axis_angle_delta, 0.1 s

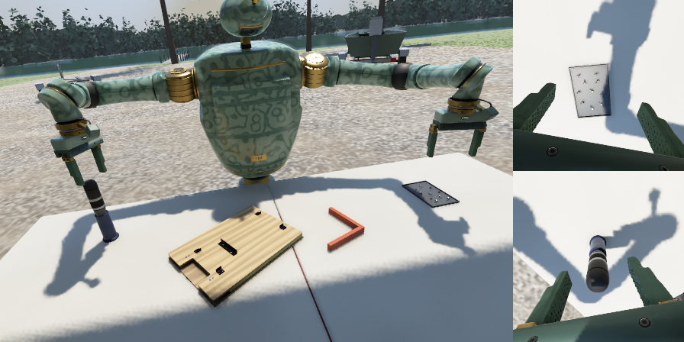R 374 -496 231, 0 0 -100, 91 -41 0, 69. L 478 514 186, 0 0 -100, -28 -96 0, 100. Base. Camera 1126 -124 534, -89 10 -44, 15 98 -9

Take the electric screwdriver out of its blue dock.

right position: -1.5 -2.1 1.1; rotation: -0.04 0.04 -1.00 9.5
left position: 0.0 0.0 0.0
base: 0.0 0.0 0.0
